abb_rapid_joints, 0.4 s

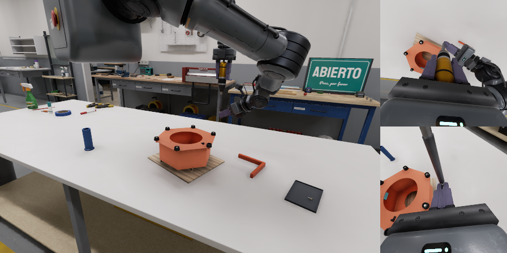R joints 63 33 -86 71 -44 35 -148, 534 -45 962, -10 85 -52, 99 12 0, 3. L joints 113 -3 -115 71 -72 30 7, 534 -30 1142, 0 0 -100, 39 -92 0, 35. Torso joints 518. Base. Camera -178 -644 1221, 61 72 -33, 77 -64 2
T_ROB_R: MoveAbsJ [63.4,33.2,-85.7,70.8,-43.9,34.9,-148.2], vmax, fine, tool0;
T_ROB_R: g_MoveTo 2.6;
T_ROB_L: MoveAbsJ [112.7,-3.1,-115.3,71.2,-72.2,30.1,7.0], vmax, fine, tool0;
T_ROB_L: g_MoveTo 35.5;
Set_torso [518.3];
Set_base [0.0,0.0,0.0];

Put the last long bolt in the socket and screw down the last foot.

T_ROB_R: MoveAbsJ [63.4,33.3,-85.5,70.9,-43.9,35.1,-148.1], vmax, fine, tool0;
T_ROB_R: g_MoveTo 0.2;
T_ROB_L: MoveAbsJ [113.8,-3.5,-117.2,71.8,-70.0,31.6,13.9], vmax, fine, tool0;
T_ROB_L: g_MoveTo 0.0;
Set_base [0.0,-0.1,0.0];
